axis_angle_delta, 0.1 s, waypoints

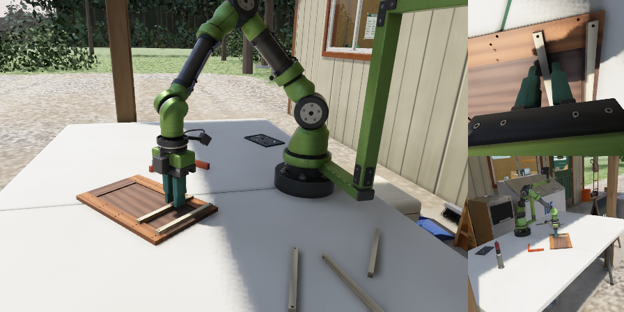R 365 78 30, 0 0 -100, -62 78 0, 20. Camera 393 787 382, -22 -92 -33, -97 22 2

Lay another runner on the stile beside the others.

position: -0.1 0.2 0.8; rotation: 0.29 -0.14 -0.95 0.4
